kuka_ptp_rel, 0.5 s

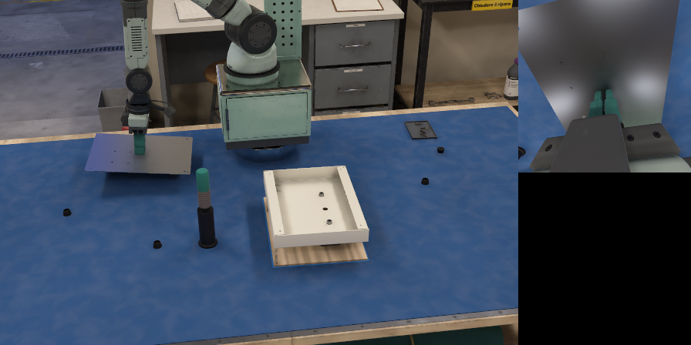R joints 70 43 -3 134 12 -2 10, 97 -368 81, -1 -10 -100, -100 6 0, 8. Camera 1823 -196 1024, -85 8 -52, 11 99 -3

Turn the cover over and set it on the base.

PTP_REL {A1 -8.71, A2 -18.30, A3 -9.83, A4 0.83, A5 -2.52, A6 18.16, A7 2.28}
GRIP(0.0)
